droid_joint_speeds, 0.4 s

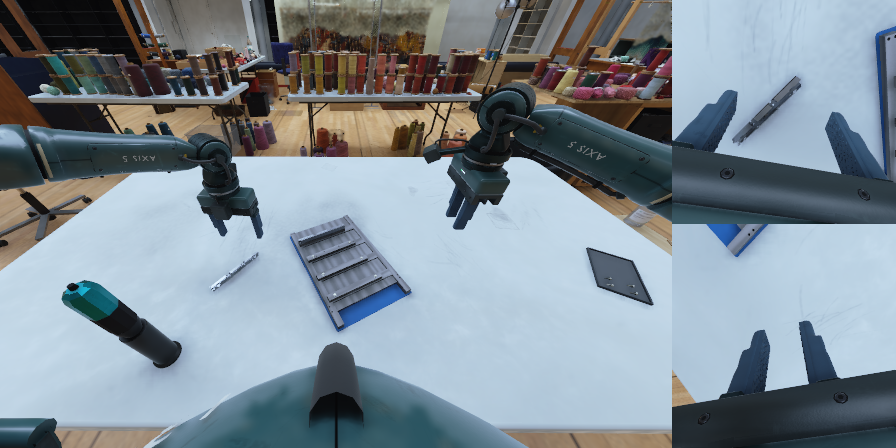R joints 87 50 -75 99 -89 104 -41, 470 -250 182, -1 0 -100, 100 0 -1, 30. L joints 107 40 -120 87 -75 72 36, 519 240 93, 0 0 -100, -8 -100 0, 84. Torso joints 310. Base. Head 0 42. Camera 113 0 485, 74 0 -67, 0 -100 0

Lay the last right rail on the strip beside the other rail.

[0.00, 0.00, 0.00, 0.00, 0.00, 0.00, 0.00, 0.73, -0.06, 0.26, -0.05, 0.08, -0.11, -0.07, -1.34, 0.23, -0.002, 0.000, 0.000, 0.000, 0.00, 0.00]
